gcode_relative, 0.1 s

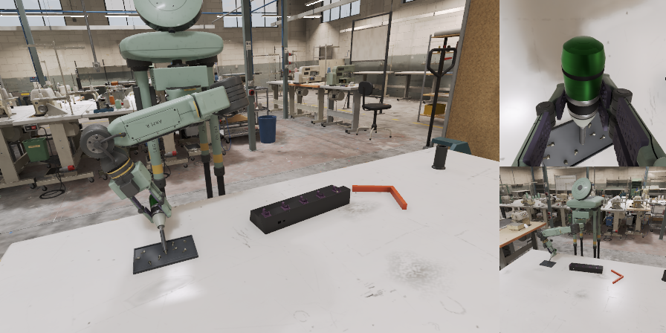R 617 -181 60, -5 42 -91, 21 89 40, 37. Base. Camera 1355 -198 429, -87 35 -34, 39 92 -6

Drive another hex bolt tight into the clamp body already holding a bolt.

G91 G1 X6.3 Y-0.1 Z0.3 A0.0 B0.0 C0.0 S20.3
